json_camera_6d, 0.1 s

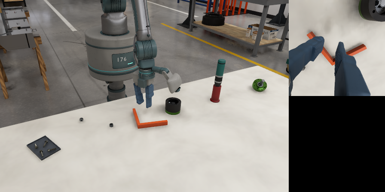R 15 35 1063, 4 88 47, 82 24 -52, 30. Base. Camera 635, 1 -87 -50
{"arm": {"position": [0.015, 0.035, 1.063], "rotation": [0.569, -0.411, 0.712, 0.821, 0.241, -0.517], "gripper": 0.030}, "base": [0.000, 0.000, 0.000]}

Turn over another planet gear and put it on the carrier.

{"arm": {"position": [-0.020, 0.048, 1.048], "rotation": [0.690, -0.360, 0.628, 0.721, 0.261, -0.642], "gripper": 0.030}, "base": [0.000, 0.000, 0.000]}
